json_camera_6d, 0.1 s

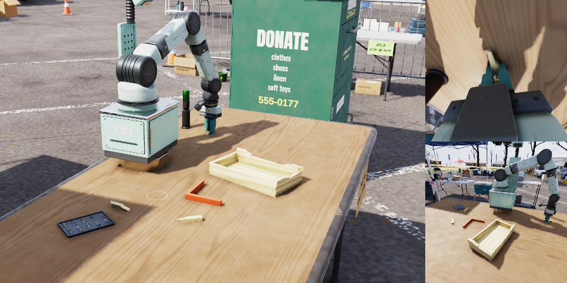R -11 -51 2389, -2 94 33, 85 19 -49, 16. Camera 770, 2 -94 -34
{"arm": {"position": [-0.011, -0.051, 2.389], "rotation": [0.525, -0.273, 0.806, 0.851, 0.192, -0.489], "gripper": 0.016}}

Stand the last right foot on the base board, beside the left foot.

{"arm": {"position": [-0.011, -0.052, 2.389], "rotation": [0.525, -0.274, 0.806, 0.851, 0.191, -0.489], "gripper": 0.000}}
